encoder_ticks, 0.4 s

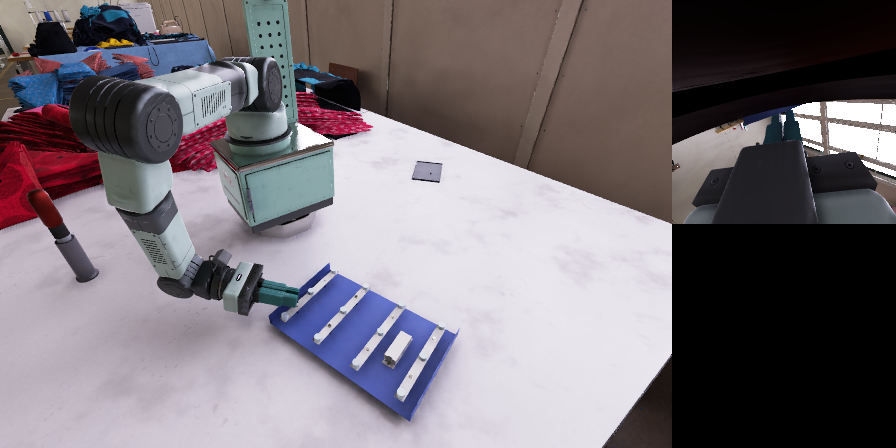R joints 45 78 -9 114 85 88 -13, 339 -141 57, 65 74 -18, -75 66 0, 6. Camera 772 -308 553, -69 44 -58, 56 83 -3
2563,2940,1943,3343,3014,3045,1903,6

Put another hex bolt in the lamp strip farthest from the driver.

2564,2943,1943,3338,3013,3045,1905,4
